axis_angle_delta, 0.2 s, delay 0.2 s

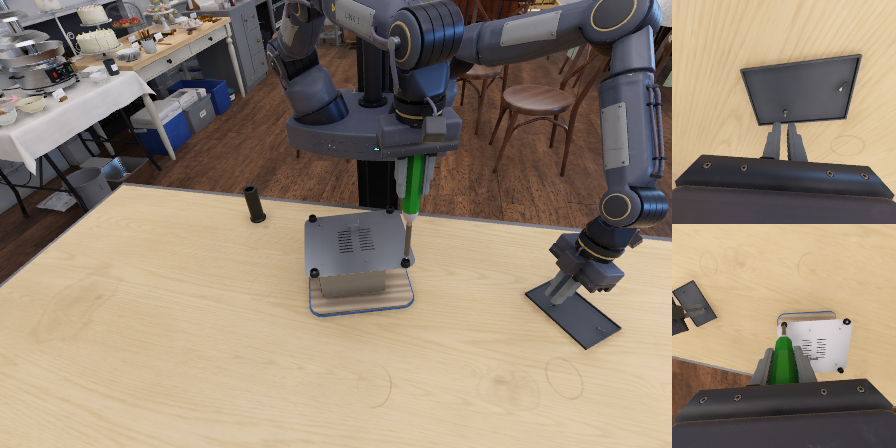R 529 172 317, 0 -1 -100, 36 -93 1, 27. L 480 469 45, 12 -24 -96, 89 46 0, 9. Camera 1000 199 657, -71 -25 -66, -26 96 -8

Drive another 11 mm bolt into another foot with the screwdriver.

right position: -0.1 -0.1 -1.1; gripper: 0.0
left position: 0.0 0.0 -2.1; rotation: -0.08 0.11 0.99 1.2; gripper: 0.9
